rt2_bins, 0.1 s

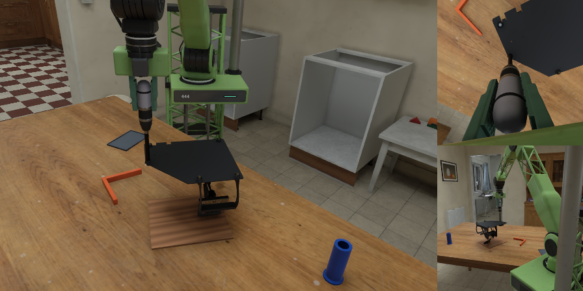R 852 -195 343, -1 0 -100, 5 100 0, 32. Base. Camera 1568 -140 643, -86 15 -48, 14 99 5

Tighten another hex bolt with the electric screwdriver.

0 128 128 131 128 128 128 255 128 128 128
